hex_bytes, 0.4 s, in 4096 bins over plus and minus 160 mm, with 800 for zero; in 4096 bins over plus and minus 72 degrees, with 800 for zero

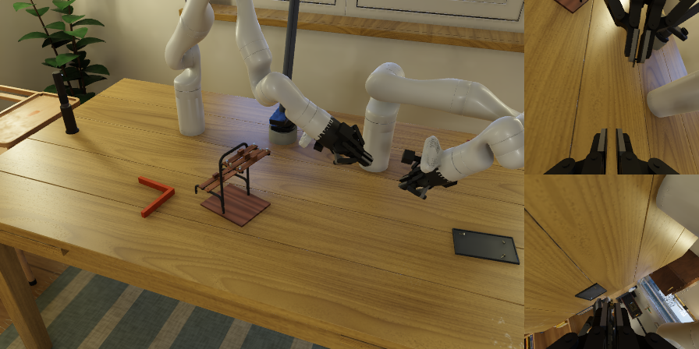R 266 658 1035, 80 60 -10, 44 -45 78, 6. L 373 692 971, -39 72 58, 31 -49 81, 10. Camera 814, 0 57 82, 100 1 0

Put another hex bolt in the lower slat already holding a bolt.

B538DE5068A78C87E3FFA41C74E63496372F4FDE1F
